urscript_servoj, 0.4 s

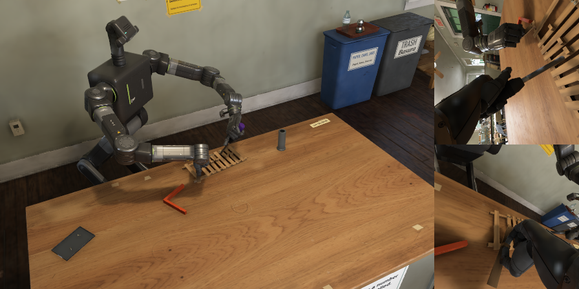R joints 76 34 -86 69 116 -79 -92, 484 -151 821, 0 0 -100, -51 86 0, 0, tips 18 35 106, 19 55 108, 7 44 66, -10 42 59, -21 40 54. L joints 70 29 -70 78 -91 37 100, 630 27 915, 68 -19 -71, 19 98 -8, 0, tips 65 -96 79, 21 -29 73, 5 -27 63, -11 -25 57, -29 -45 74. Torso joints 279. Base. Camera 1194 -1337 2001, -37 72 -59, 90 42 -5
servoj([1.3207, 0.5951, -1.5008, 1.2072, 2.0293, -1.3738, -1.6135]) # right
rq_move(255) # right
set_thumb([0.018, 0.035, 0.106]) # right
set_index([0.019, 0.055, 0.108]) # right
set_middle([0.007, 0.044, 0.066]) # right
set_ring([-0.010, 0.042, 0.059]) # right
set_little([-0.021, 0.040, 0.054]) # right
servoj([1.2130, 0.5080, -1.2239, 1.3688, -1.5859, 0.6486, 1.7468]) # left
rq_move(255) # left
set_thumb([0.065, -0.096, 0.079]) # left
set_index([0.021, -0.029, 0.073]) # left
set_middle([0.005, -0.027, 0.063]) # left
set_ring([-0.011, -0.025, 0.057]) # left
set_little([-0.029, -0.045, 0.074]) # left
set_torso([0.279])
set_base([0.000, 0.000, 0.0000])

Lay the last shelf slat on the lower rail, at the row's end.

servoj([1.3327, 0.4885, -1.5388, 1.2242, 2.0112, -1.4781, -1.7536]) # right
rq_move(254) # right
set_thumb([0.018, 0.038, 0.106]) # right
set_index([0.019, 0.051, 0.106]) # right
set_ring([-0.010, 0.041, 0.059]) # right
servoj([1.2108, 0.5064, -1.2243, 1.3649, -1.5826, 0.6503, 1.7444]) # left
set_thumb([0.064, -0.096, 0.080]) # left
set_index([0.022, -0.029, 0.069]) # left
set_middle([0.005, -0.028, 0.061]) # left
set_ring([-0.011, -0.026, 0.054]) # left
set_torso([0.281])
